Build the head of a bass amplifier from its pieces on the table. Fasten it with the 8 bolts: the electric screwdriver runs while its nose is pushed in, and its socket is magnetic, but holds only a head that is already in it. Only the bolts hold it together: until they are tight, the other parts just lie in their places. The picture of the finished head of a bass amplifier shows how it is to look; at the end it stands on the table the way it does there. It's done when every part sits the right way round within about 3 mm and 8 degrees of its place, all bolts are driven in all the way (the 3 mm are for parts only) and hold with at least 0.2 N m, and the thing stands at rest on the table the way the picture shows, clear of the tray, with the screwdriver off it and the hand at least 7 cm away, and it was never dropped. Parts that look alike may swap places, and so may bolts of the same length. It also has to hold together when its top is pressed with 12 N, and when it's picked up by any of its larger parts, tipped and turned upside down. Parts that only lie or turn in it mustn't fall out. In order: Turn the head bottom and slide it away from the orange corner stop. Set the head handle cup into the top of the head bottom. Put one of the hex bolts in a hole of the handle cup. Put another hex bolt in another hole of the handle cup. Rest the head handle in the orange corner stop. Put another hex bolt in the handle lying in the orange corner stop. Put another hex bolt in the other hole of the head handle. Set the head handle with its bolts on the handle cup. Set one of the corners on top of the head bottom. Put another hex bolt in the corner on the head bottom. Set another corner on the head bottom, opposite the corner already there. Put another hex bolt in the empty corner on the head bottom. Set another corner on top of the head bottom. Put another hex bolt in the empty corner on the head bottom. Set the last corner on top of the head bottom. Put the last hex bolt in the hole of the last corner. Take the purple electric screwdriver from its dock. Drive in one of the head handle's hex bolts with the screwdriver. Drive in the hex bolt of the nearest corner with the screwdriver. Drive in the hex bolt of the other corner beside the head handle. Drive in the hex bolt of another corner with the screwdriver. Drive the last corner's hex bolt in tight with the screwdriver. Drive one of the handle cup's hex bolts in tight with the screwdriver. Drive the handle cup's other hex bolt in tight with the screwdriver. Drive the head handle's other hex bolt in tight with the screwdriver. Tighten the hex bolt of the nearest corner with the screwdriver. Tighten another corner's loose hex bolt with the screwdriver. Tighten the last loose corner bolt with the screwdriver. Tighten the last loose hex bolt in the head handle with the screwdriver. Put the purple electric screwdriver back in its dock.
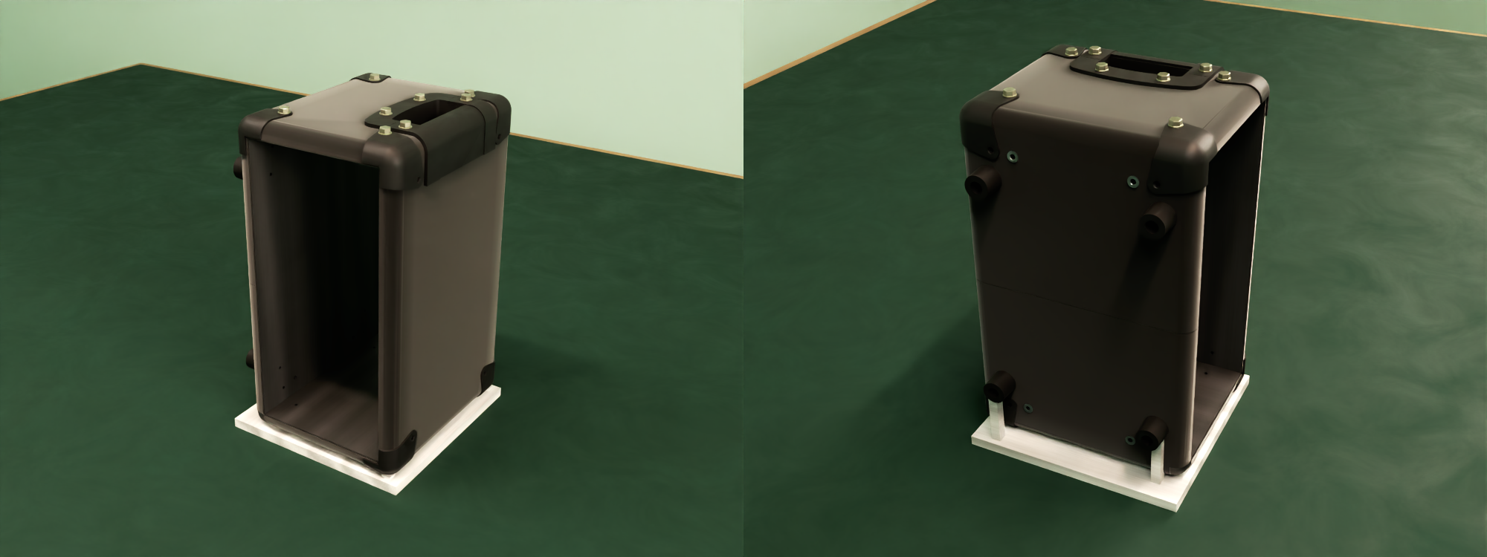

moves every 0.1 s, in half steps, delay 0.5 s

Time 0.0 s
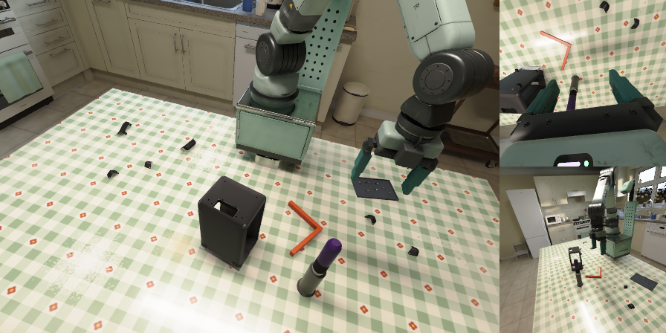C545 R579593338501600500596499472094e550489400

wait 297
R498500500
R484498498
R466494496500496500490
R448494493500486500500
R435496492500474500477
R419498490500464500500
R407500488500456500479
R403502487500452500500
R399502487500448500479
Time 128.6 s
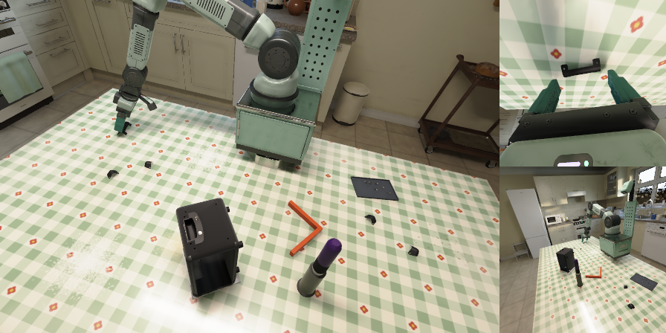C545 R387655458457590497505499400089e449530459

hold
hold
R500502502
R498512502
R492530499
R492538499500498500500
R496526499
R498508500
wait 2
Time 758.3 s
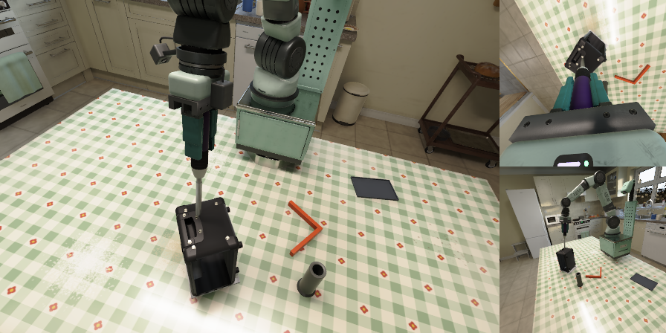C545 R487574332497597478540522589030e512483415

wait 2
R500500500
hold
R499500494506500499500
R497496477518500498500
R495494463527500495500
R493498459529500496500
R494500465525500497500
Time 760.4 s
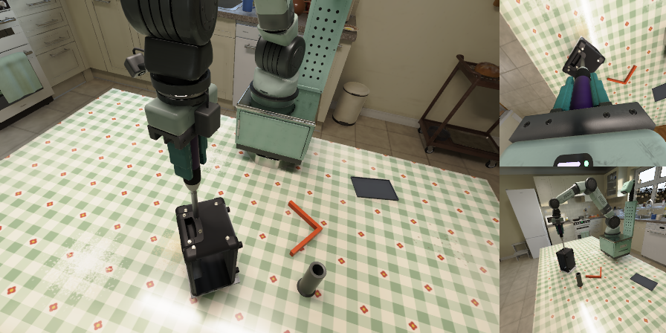C545 R485575323500600501541499591030e504492398

R500506498
R501506496
R501506496
R501508496
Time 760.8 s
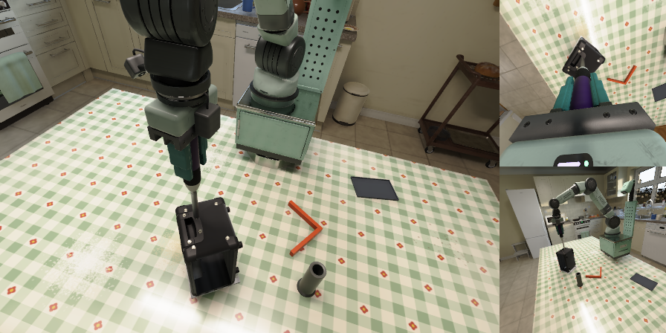C545 R485575323500600502541498591030e504492398

R500508498
hold
hold
hold
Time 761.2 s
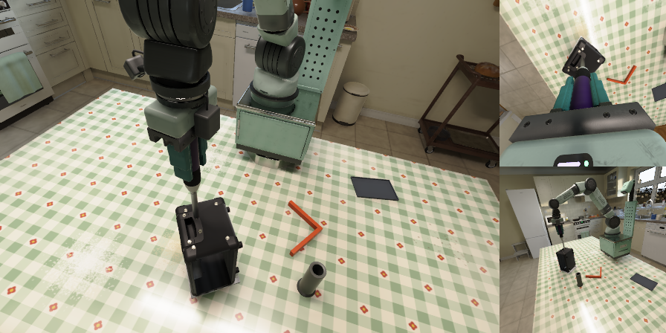C545 R485575323500600502541498591030e504493398

hold
hold
hold
hold
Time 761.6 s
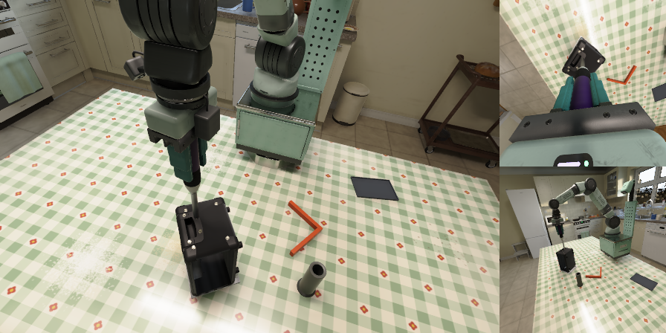C545 R485576323500600502541498591030e504493397

hold
hold
hold
hold
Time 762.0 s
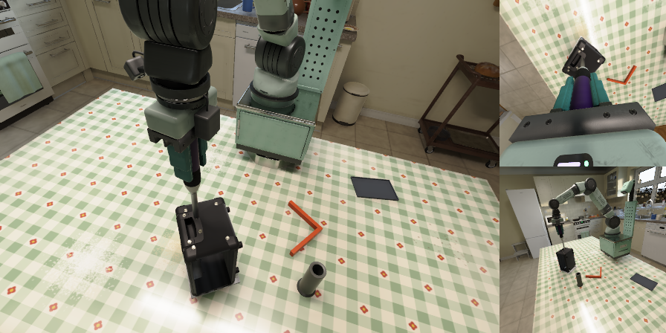C545 R485576323500600502541498591030e504493397

hold
hold
hold
hold
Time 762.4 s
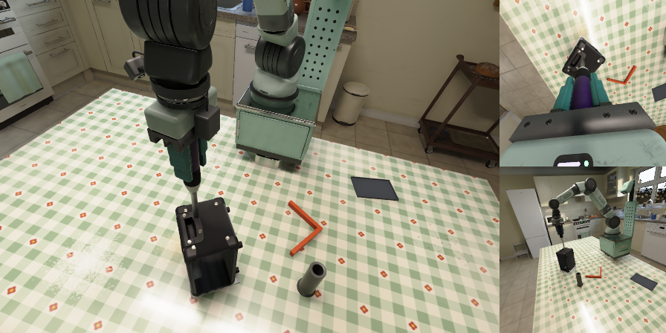C545 R485576323500600502541498591030e504493397

hold
hold
hold
hold
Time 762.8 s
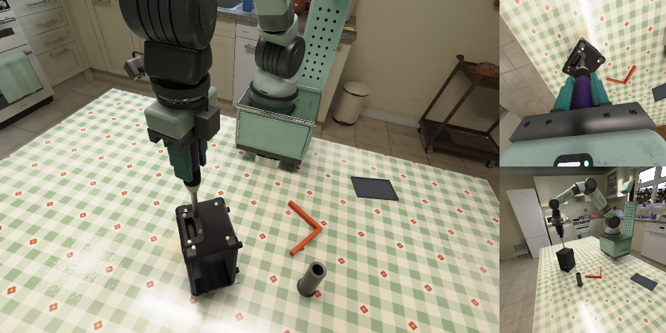C545 R485576323500600502541498591030e504493397

hold
hold
hold
hold
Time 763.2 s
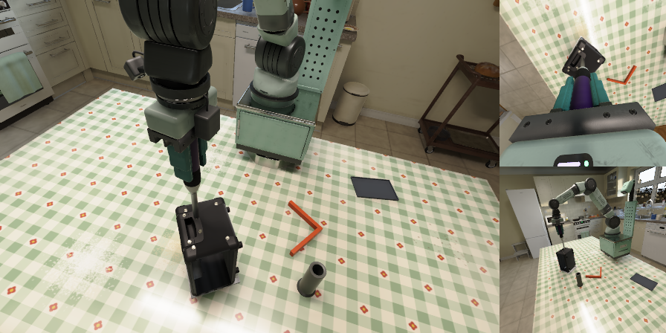C545 R485576323500600502541498591030e504493397

R501506496
R501508496
R499508496
hold
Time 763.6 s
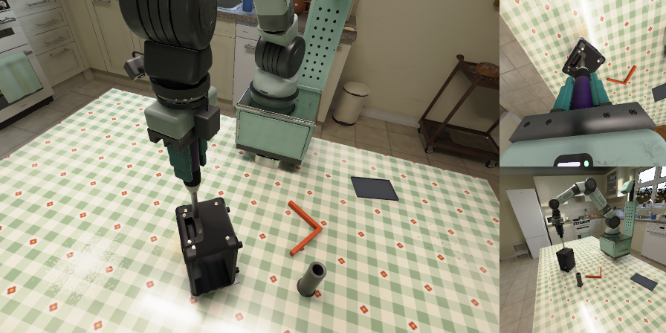C545 R485576323500600502541498591030e504493397

hold
R501506496
hold
hold
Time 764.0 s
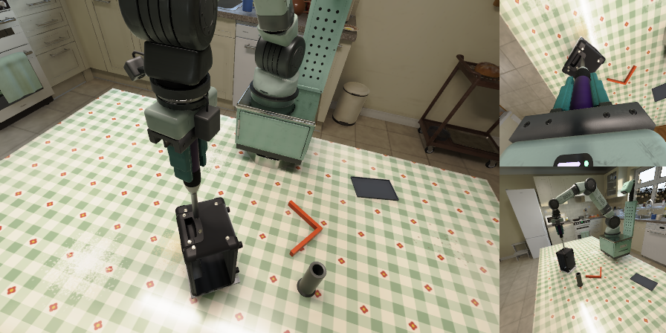C545 R485576323500600502541498591030e504493397

hold
hold
hold
hold
hold
